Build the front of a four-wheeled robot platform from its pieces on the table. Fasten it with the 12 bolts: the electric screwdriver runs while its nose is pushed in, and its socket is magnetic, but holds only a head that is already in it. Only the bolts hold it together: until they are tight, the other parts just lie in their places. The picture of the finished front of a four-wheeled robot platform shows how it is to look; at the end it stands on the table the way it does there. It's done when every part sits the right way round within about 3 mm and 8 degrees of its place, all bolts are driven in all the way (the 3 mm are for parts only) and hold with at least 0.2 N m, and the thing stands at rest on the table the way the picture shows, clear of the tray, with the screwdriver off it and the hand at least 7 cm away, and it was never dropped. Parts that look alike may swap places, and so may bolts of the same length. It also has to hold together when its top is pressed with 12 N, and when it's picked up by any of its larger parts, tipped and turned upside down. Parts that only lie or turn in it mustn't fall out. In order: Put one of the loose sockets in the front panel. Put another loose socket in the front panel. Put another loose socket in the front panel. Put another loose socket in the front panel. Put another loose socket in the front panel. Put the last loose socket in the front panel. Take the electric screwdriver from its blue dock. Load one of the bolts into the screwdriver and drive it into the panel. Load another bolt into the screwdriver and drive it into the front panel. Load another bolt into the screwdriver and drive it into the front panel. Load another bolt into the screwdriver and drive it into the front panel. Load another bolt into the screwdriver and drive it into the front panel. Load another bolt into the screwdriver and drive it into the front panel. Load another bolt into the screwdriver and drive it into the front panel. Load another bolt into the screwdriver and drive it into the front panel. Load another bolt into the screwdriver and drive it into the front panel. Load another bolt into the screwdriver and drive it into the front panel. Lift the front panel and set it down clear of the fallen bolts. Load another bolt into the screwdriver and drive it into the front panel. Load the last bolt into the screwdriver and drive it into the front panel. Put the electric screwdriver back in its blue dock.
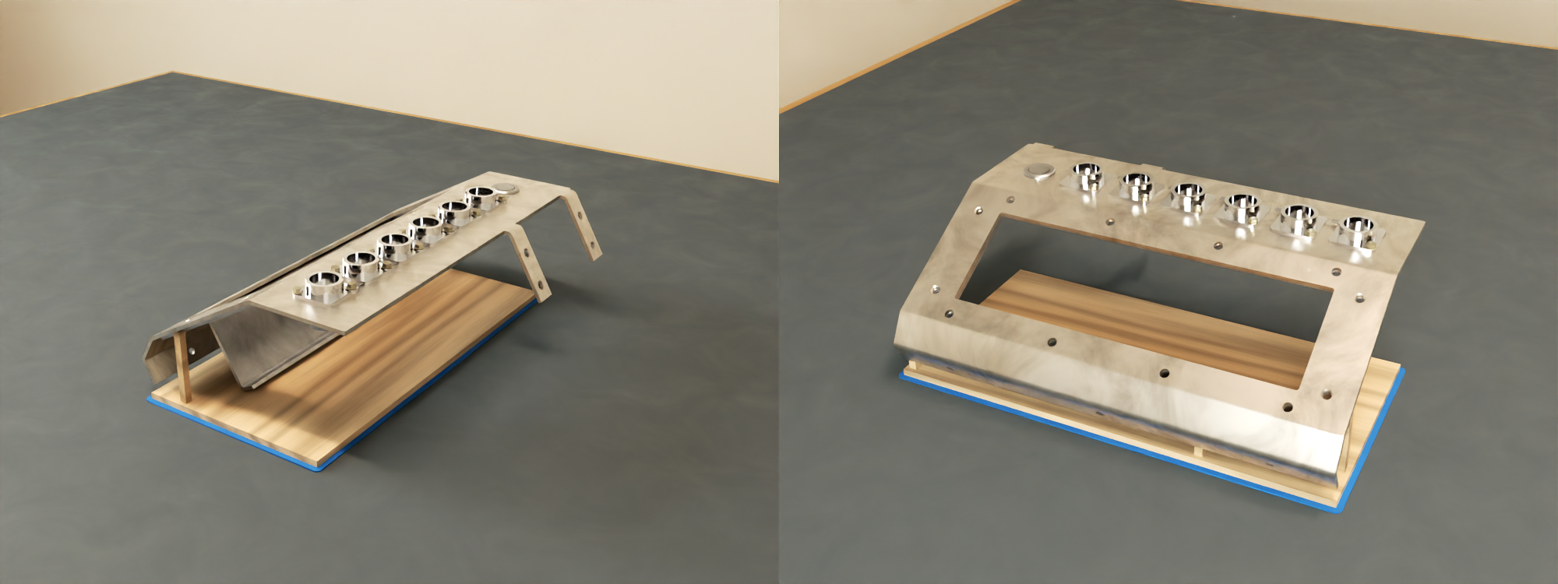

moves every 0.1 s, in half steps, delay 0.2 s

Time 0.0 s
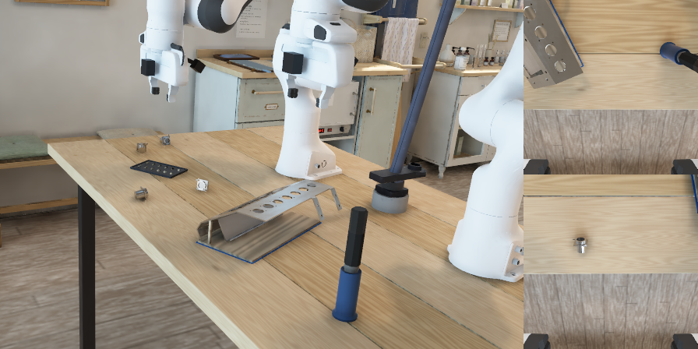C518 R446575620500600499554499416080e525486702 L526554535500600500555500416081e639482571

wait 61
R497508503500496500500
R495518506500490500500
R486540512500480500500
R478560515500468500466
R471582520500460500500
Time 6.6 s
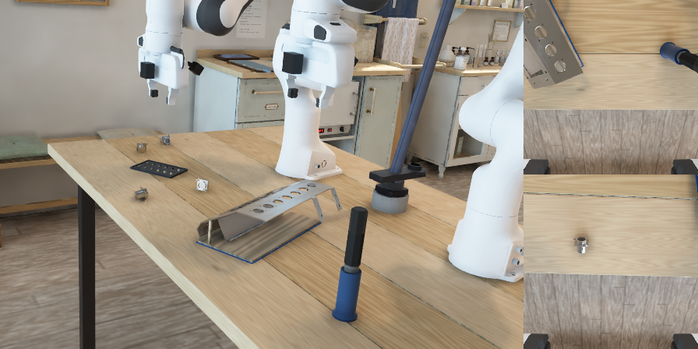C518 R445577621500600499559499419080e524486702 L526554535500600500555500416081e639482571

R471592520500454500500
R470596521500452500500
R468600523499450501500
R468598523499452501500
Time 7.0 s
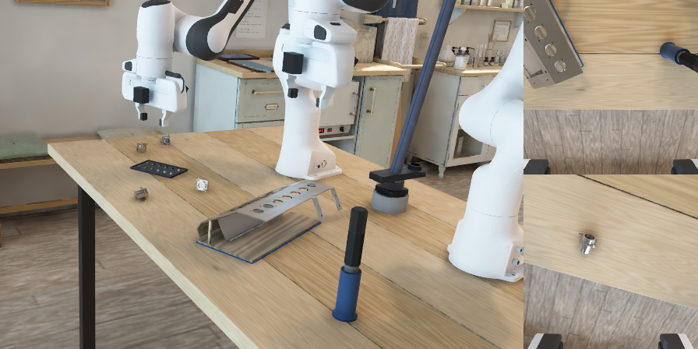C518 R439595624500600500581499441056e518489698 L526554535500600500555500416081e639482571

R471590520499456501500
R476568514499466501500
R485544511499478501500
R492522503499488501500
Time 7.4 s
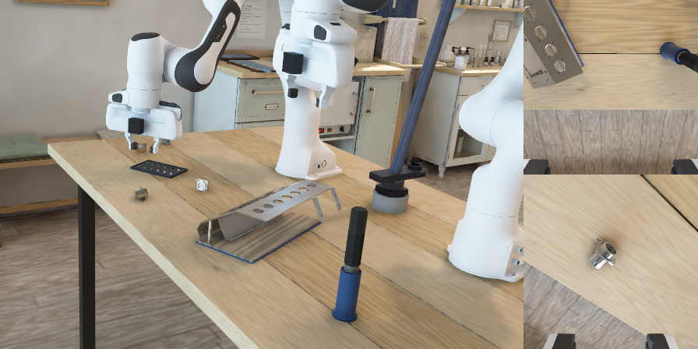C518 R432616629500600500597499474046e505496692 L526554535500600500555500416081e639482571

hold
hold
hold
hold
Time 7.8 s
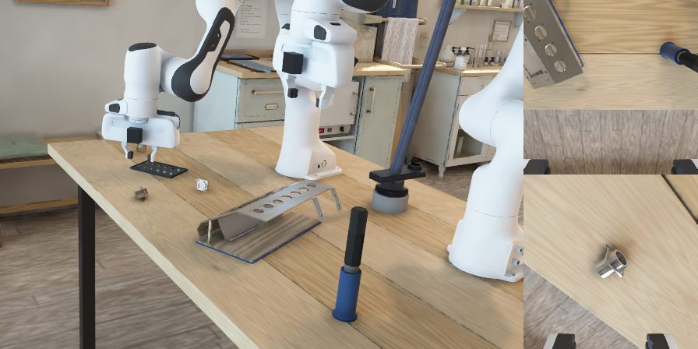C518 R431619630500600499598500480046e503498691 L526554535500600500555500416081e639482571

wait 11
R500502500501494499500
R500504500501484499500
R500510500501466499500
R500516500501446496500
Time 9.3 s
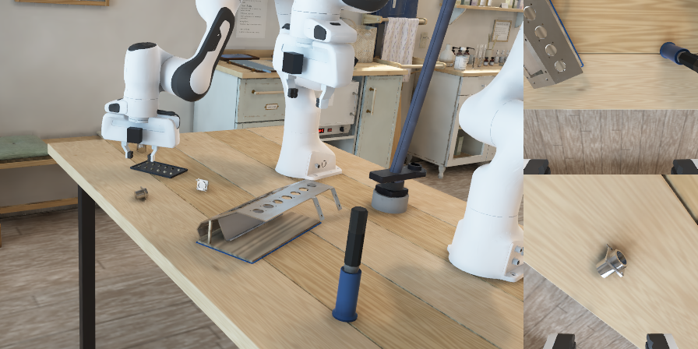C518 R431619630500600499598500483046e503498691 L526554535500600500555500416081e639482571

R500522500501430493500
R497522500501422493500
R497522500500418492500
R499524499498416490500
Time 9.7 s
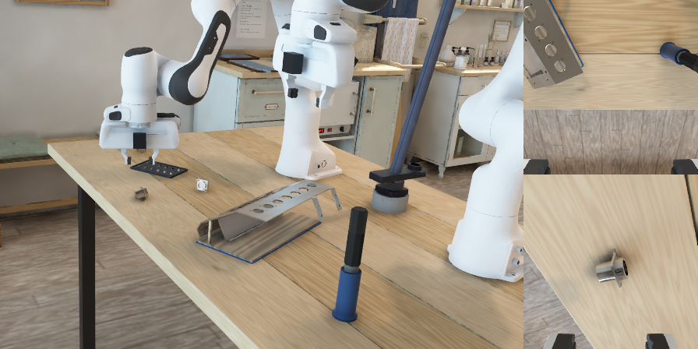C518 R431623630504600502595496532046e498501692 L526554535500600500555500416081e639482571

R497524500498416490500
R497524500497416489500
R496524502494416489500
R496524502494416489500
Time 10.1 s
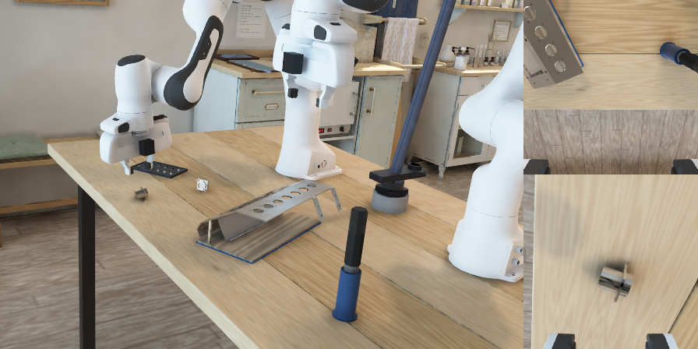C518 R430627629508600505563491578046e494504693 L526554535500600500555500416081e639482571

R496524502492416488500
R496524502492418488500
R496522502492422488500
R499520499492428488500
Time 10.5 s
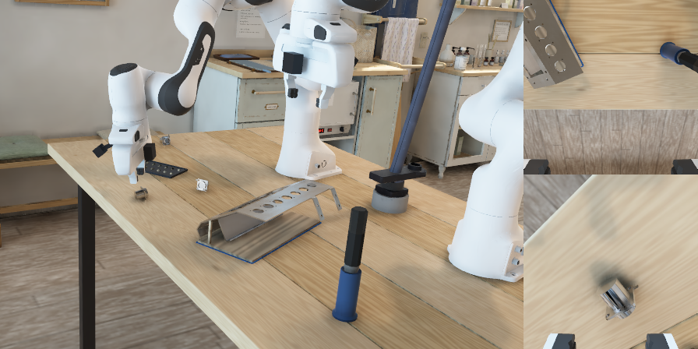C518 R429633630513599507503493600046e487508695 L526554535500600500555500416081e639482571

R497518500493444490500
R497512500494464492500
R499504499496482496500
R499502501499494499500
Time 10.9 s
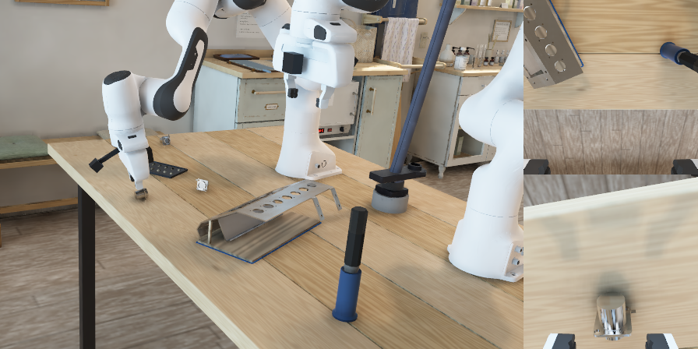C518 R429637630517598509454500589046e481514697 L526554535500600500555500416081e639482571

hold
hold
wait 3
R503508500
R504520501
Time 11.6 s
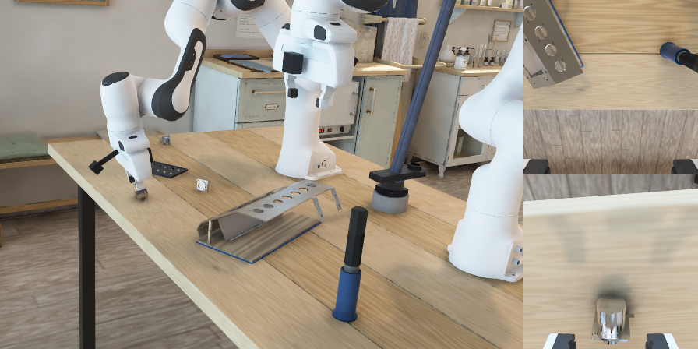C518 R429637630518598509451501587046e481514698 L526554535500600500555500416081e639482571

R503530503501500499500
R502532504
R503528503
R503522503
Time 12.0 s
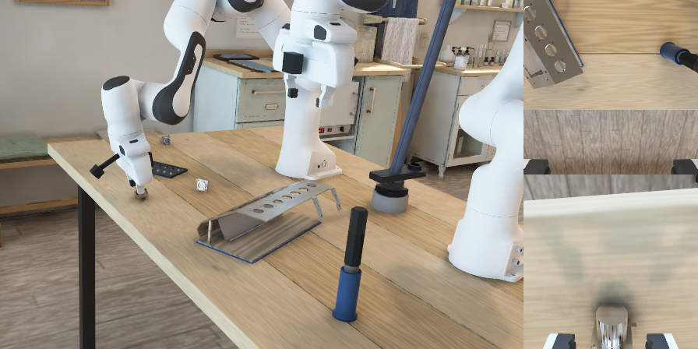C518 R429641630518598509451501587046e480516697 L526554535500600500555500416081e639482571

R501514501
hold
hold
R501498499501500501460
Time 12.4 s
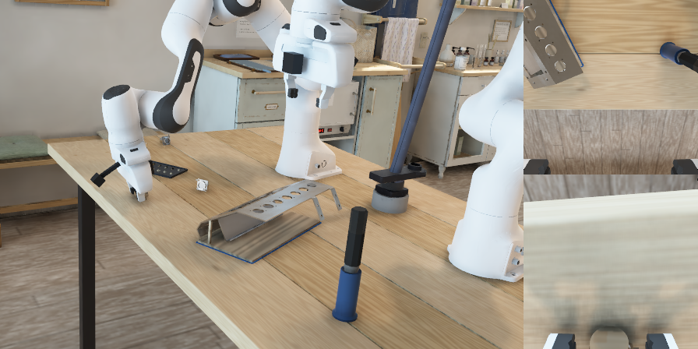C518 R430646631518598509452501587046e478519696 L526554535500600500555500416081e639482571

R501498499500500500460
R500500500500500500460
R499500501500500500468
hold
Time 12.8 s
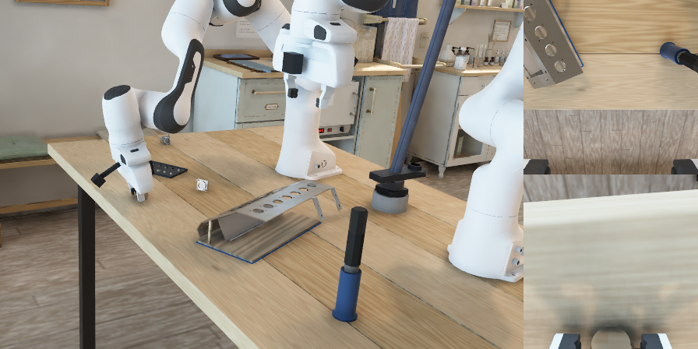C518 R430645630518598510451500587032e478519696 L526554535500600500555500416081e639482571

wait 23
R500496500
R500482500 L500504503501498501500
R503462497 L500508508503496503500
R508434494501502499500 L502512515505494507500
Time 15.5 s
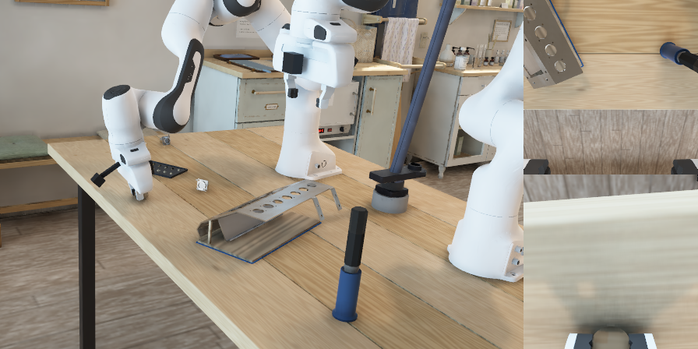C518 R430645631518598510451500587022e478519696 L526554535500600500555500416081e639482571

R525426488503508494500 L504516522507490510460
R551432471502516489500 L504522528510486512460
R578450460505522483500 L501528534512484514460
R593458452506524481500 L503530541513484515470
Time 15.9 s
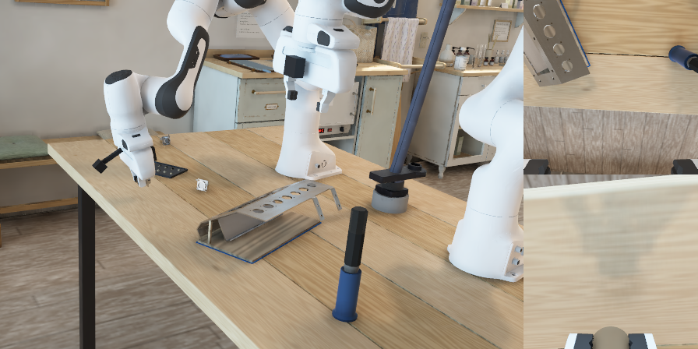C518 R433632628520598509455501589022e485510698 L527557538495600505560507420072e642482572

R594460451506526481500 L506532544515482516500
R596464452508526480500 L506532546518480516500
R594464454509526478500 L505534545519480518500
R596462452509524478500 L505534545520482516500
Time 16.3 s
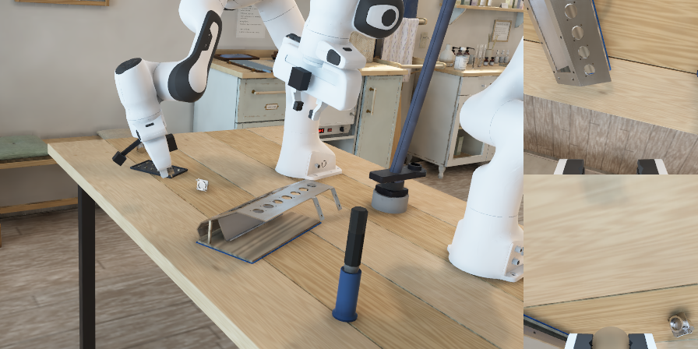C518 R450624620532594508470502595022e489506696 L527563546484598512567520428035e646482574

R596460449509524478500 L505534545519482515500
R597464451510524480500 L505534545519482515500
R597466451512524478500 L505532548520482513500
R596464449512524478500 L503532547522482512500
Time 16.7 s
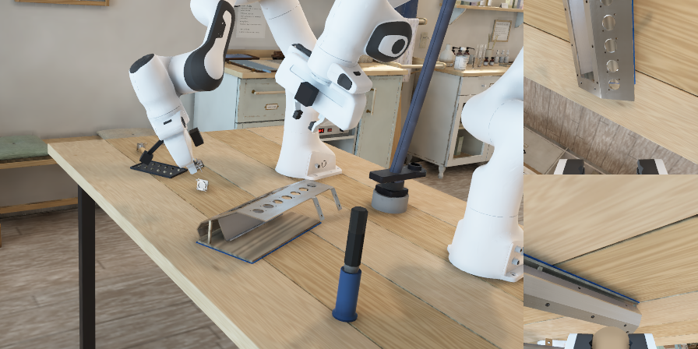C518 R470616610547588507489498599022e493503694 L528570556471593523573537443035e650483574

R593462449513524480500 L503532547523484513500
R596462452515522478500 L505532545523484513500
R597464454515522478500 L505532545522484512500
R594464454515520478500 L503530541519486509500
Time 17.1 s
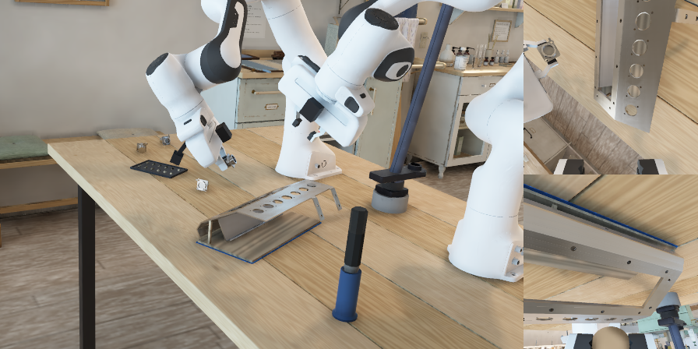C518 R491608600560580505506489599022e497502691 L529577566458585532575552460035e652483573

R593462452515520478500 L504526537517490508500
R587462455516518480500 L504520528516492506500
R575468460513516482500 L502516521513494504500
R553480472509512487500 L501510514507496501500
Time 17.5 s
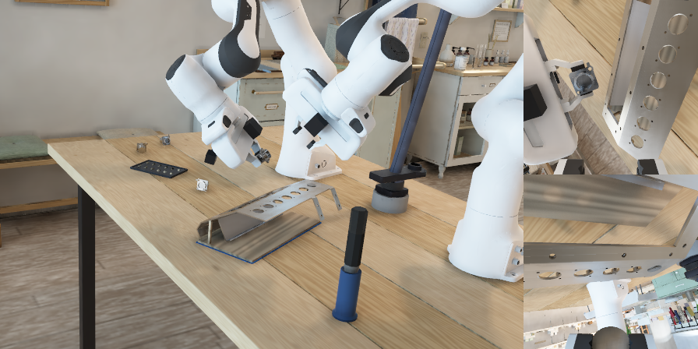C518 R513599589574568504520474594022e500502686 L530583575447575540573564478035e649482569

R529490483505506491500 L500504508504498501500
R512496492 L502502504
hold
hold
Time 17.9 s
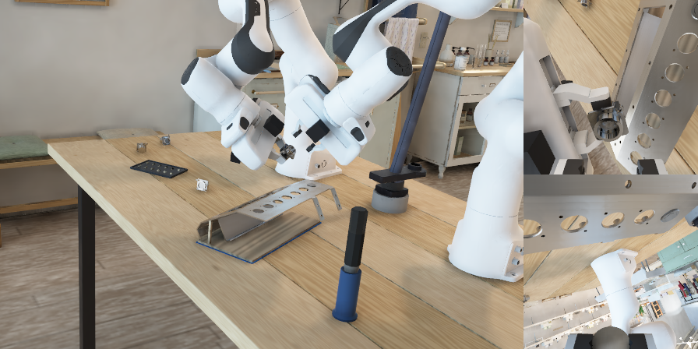C518 R523596583579561503523466591022e500503684 L530585578444572542573566483035e647482569

R499500499500502500500
hold
hold
hold
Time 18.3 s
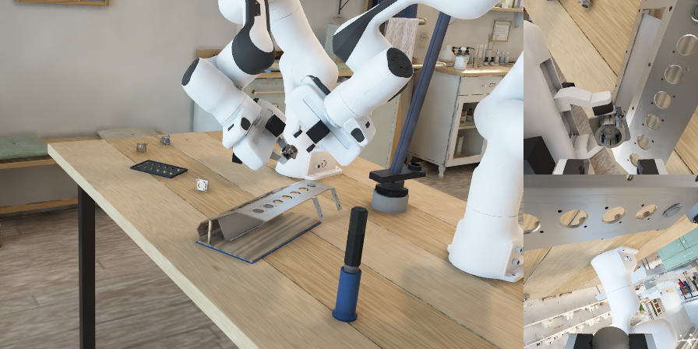C518 R524596583579561502524466591022e500503684 L530585578445572542573566483035e647482569

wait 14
L496504502
L490512507500498500500
L486520512499498499500
L484524515
L484522512
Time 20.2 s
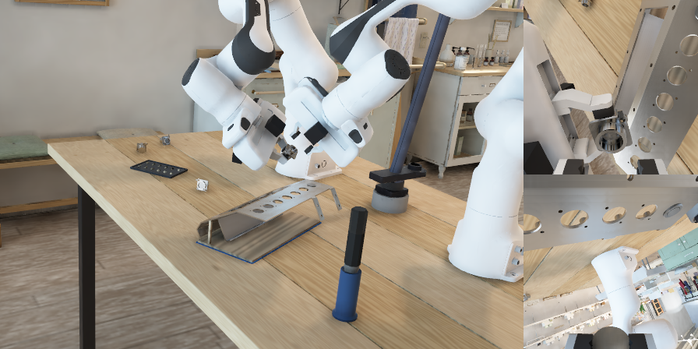C518 R524596583579561502524466591022e500503684 L529587579444572542573566484035e645482569

L486516509
L493510505
hold
hold
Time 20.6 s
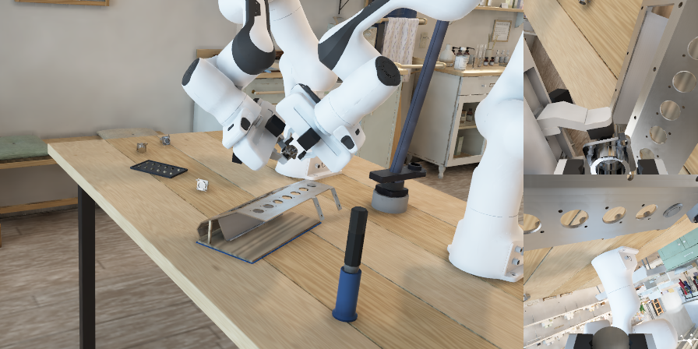C518 R524596583579561502524466591022e500503684 L526591581445572541573566483035e637482570

hold
hold
L500500500500500500466
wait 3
L500500500
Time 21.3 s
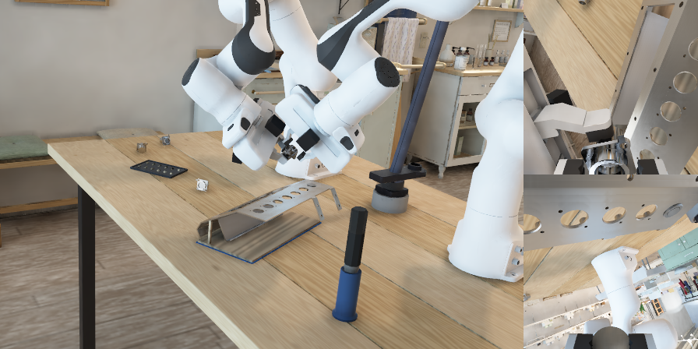C518 R524596583579561502524466591022e500503684 L525591581444572541573566483025e637482570

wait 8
R499500501500500500520
hold
hold
R500500500
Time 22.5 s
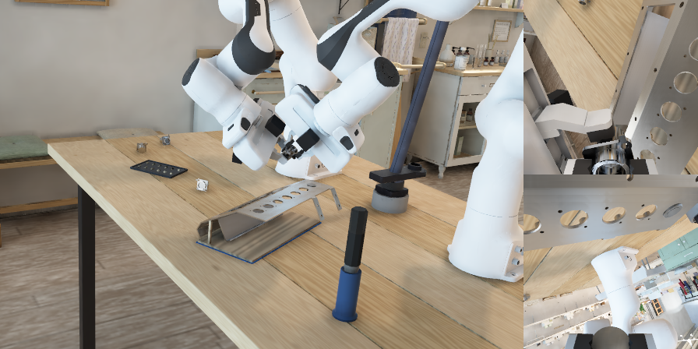C518 R524596583579561502524466591022e500503684 L525591581444572541573566483024e637482570

hold
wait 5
R497498500
R487490499
R475482501500500500504 L501498499
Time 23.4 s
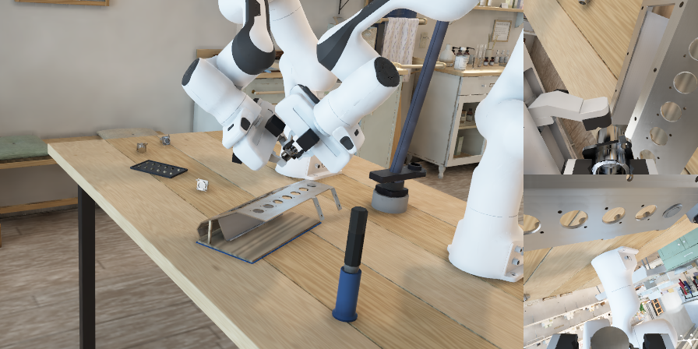C518 R524596583579561502524466591042e500503684 L525591581445572541573566483024e637482570

R455476510504504504500 L502494491496502499500
R442478525510508509500 L502492480490504496500
R442492542518516516500 L487506469478512488500
R457512556522520520500 L471522460467520480500
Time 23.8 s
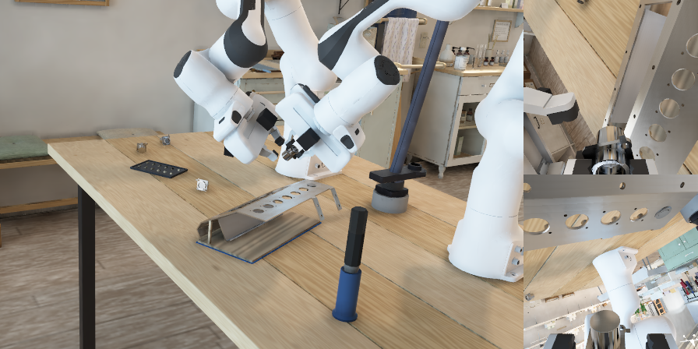C518 R517592585578563502526464590046e500502686 L526591580446574540574565481024e638482570

R466524561522520523500 L463532458462524476500
R466524558521520522500 L463530458464526475500
R467522557519522520500 L463532460466526474500
R467522557518522519500 L463530460466528474500
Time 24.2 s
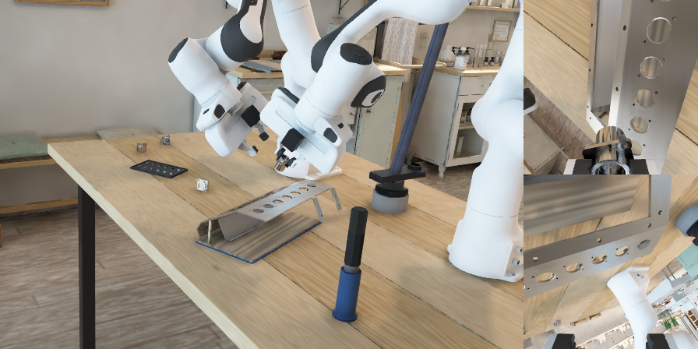C518 R506595598567574502547456577046e509494692 L519596571467591526578542453024e627483570

R463524561519524523500 L463538458466530472500
R452532576522532529500 L457550452466532466500
R448536586524538533500 L466554458473526470500
R447540590523542534500 L482544478487514485500
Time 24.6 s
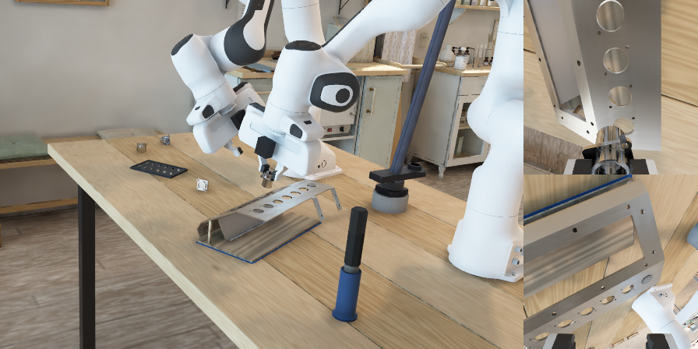C518 R498601611554584501568456559046e518489697 L511605561493600506570509430024e611487566

R449538591520542535500 L497526494
R444538593517544535500 L501512501
R443536592514546535500
R443538592511546535500
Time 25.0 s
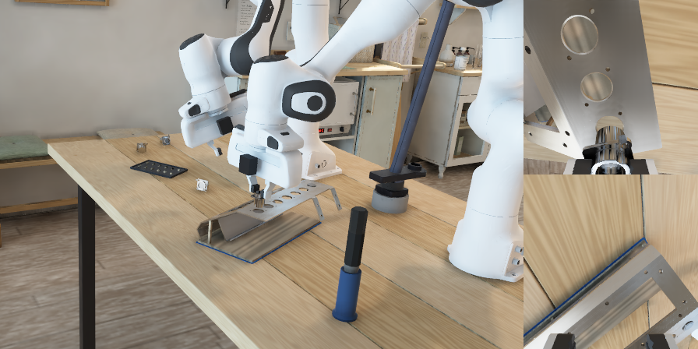C518 R488608628535594500589466531046e526486701 L509611558500600501566501425024e604491565

R444536590510546534500 L500498500
R447536587507544531500
R455530573503536527500
R468522549502524518500 L500500500
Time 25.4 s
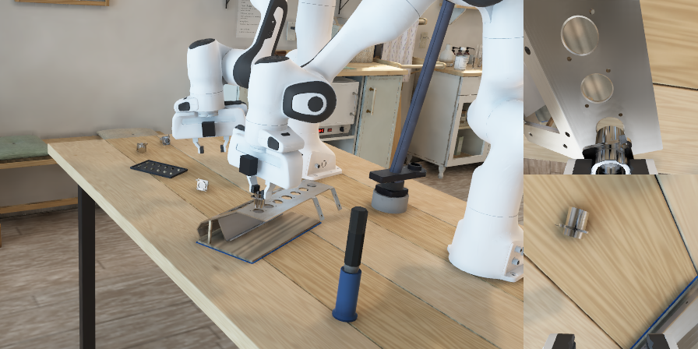C518 R475615647512599500599488495046e531484705 L509611558500600501566501425024e604491565

R481512526500514511500
hold
hold
hold
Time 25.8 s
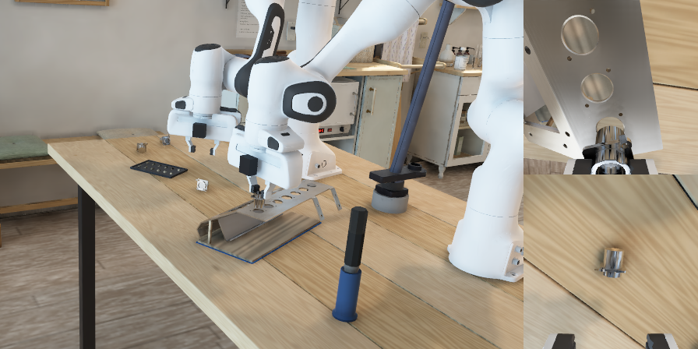C518 R469619657500600499598500479046e530484706 L509611558500600501566501425024e604491565

R500500500
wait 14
R501502501 L500502500497500503500
R503510506499502501500 L500506500493500507500
R505524510496504502500 L501510501488500510500
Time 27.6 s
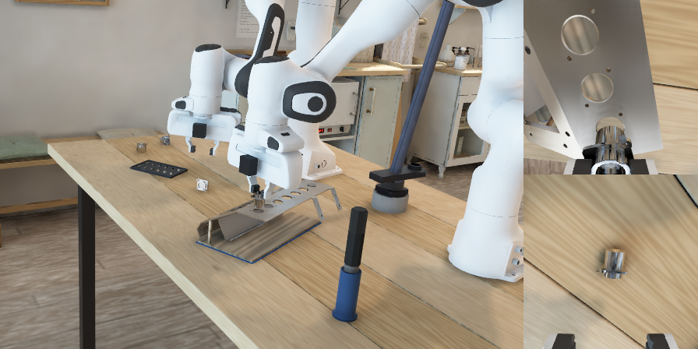C518 R469619657500600499598500479046e530484706 L509611558500600501566501425024e604491565

R509542514492508503500 L500510503485500513500
R512556519489510503500 L500510503488500513500
R512562522486510503500 L500508500
R508556521486508503500
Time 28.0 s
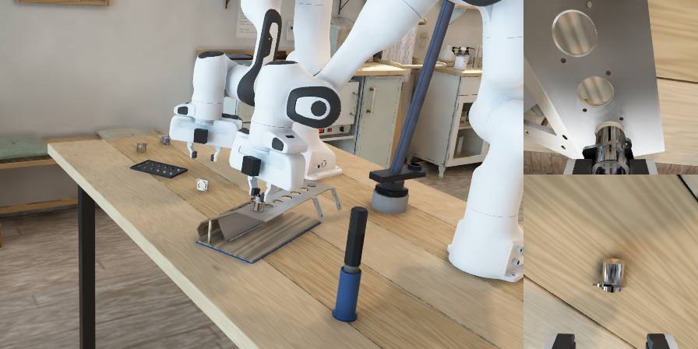C518 R471627660498600494597501474046e522486706 L509613559490599491567500425024e604490566

R506542514492506503500 L500502500
R503524508496504502500 L501500501
R502510504 L503500503
L503500503
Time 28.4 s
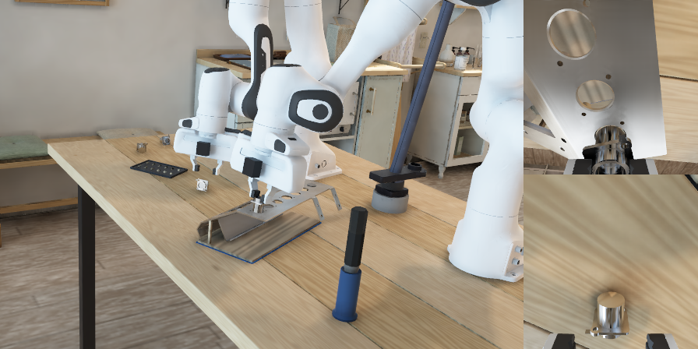C518 R472636663496599488595501470046e511489704 L509614559490599491567500425024e604491566

L503500503
L501500501
L500500500504500496500
L499500499508500491500
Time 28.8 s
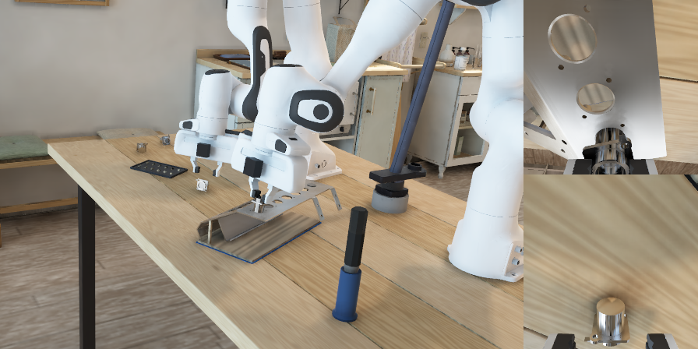C518 R472637663495599487595500469046e510490704 L509614559489599490567500425024e604490566

L499502499508500488500
L499502499507500490500
L497502497508500491500
L497502497507500493500
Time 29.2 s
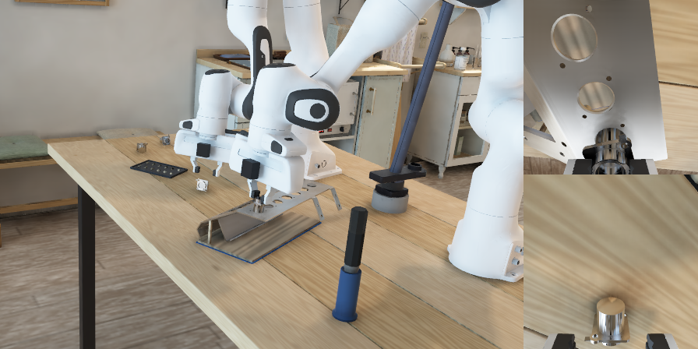C518 R472637663495599487595500469046e510490704 L509615559497600496566499425024e602491565

L497500500504500496500
hold
hold
hold
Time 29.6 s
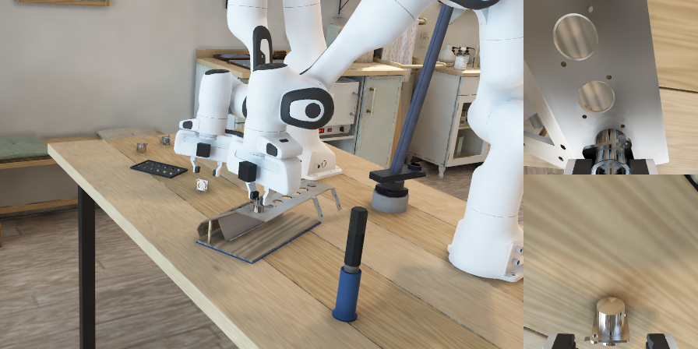C518 R472637663495599487595500469046e510490704 L509615559500600499566499425024e601492565

hold
L500502500
L500508500
L500512500
L499512501
L497510500
L497508500
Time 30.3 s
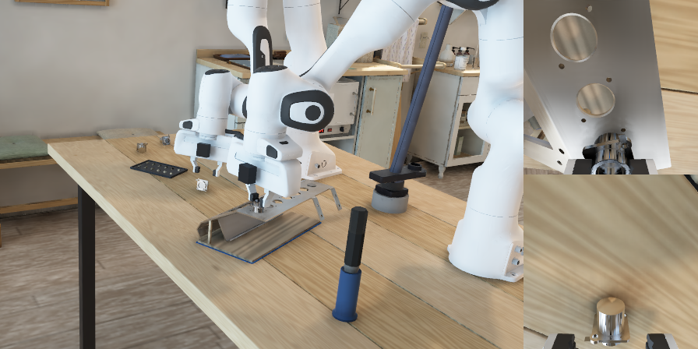C518 R472637663495599487595500469046e510490704 L509616559500600499566499425024e600493565

L499508501
L500506500
L500498500
hold
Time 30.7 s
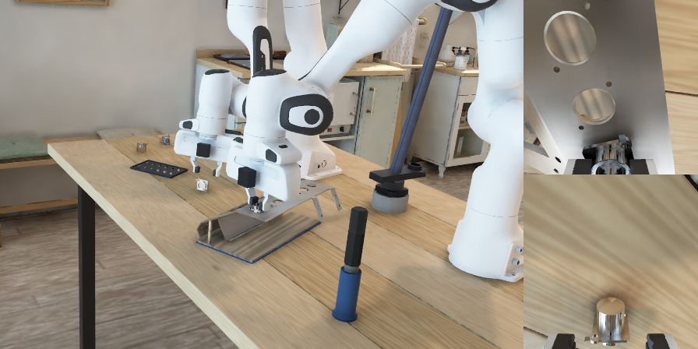C518 R472637663495599487595500469046e510490704 L509618559500600499566499425024e599493564

hold
hold
hold
hold
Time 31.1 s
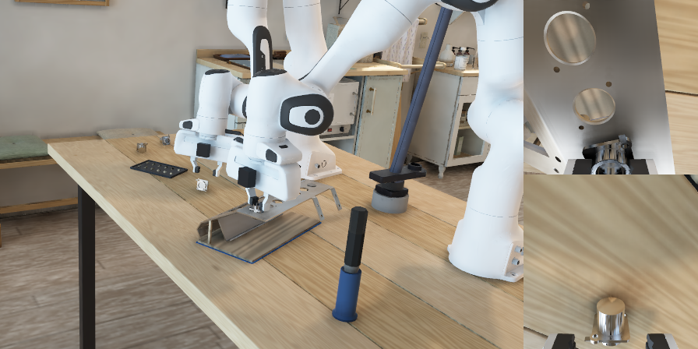C518 R472637663495599487595500469046e510490704 L509618559500600499566499425024e599493564

hold
L500504500
L500506500
L499506501
L497504500
L499506501
L500500500
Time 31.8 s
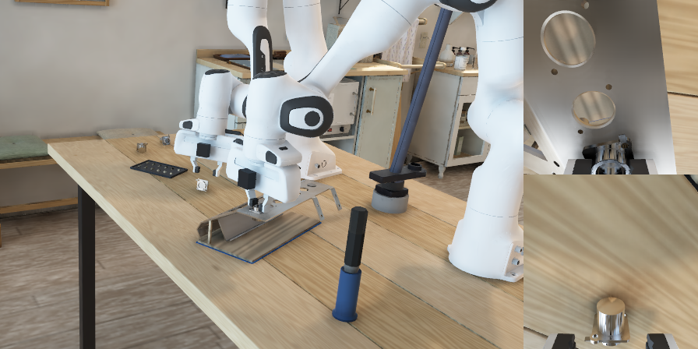C518 R472637663495599487595500469046e510490704 L509619559500600499566499425024e599494564

hold
hold
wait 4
R500502500 L500500500500500500515
R500510497 L499500501500500500508
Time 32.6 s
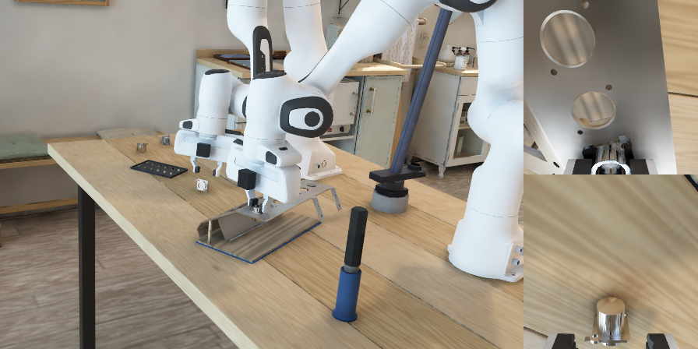C518 R472637663495599487595500469046e510490704 L509619559500600499566499425024e598494564

R500520497
R498530496497500500500 L500500500
R497534494
R500532494
